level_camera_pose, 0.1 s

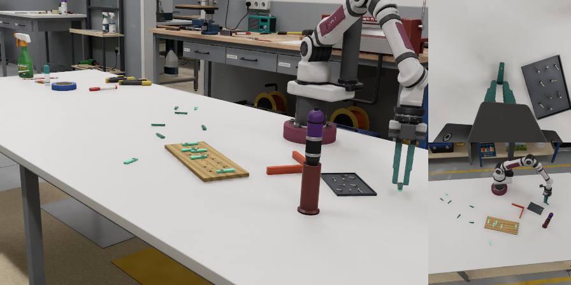R 454 419 1185, -6 99 -16, -95 -1 31, 13. Camera 1213, 1 27 96, 100 -2 0
R614605546494599484405499531013

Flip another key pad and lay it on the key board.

R607598548488599487403492525012
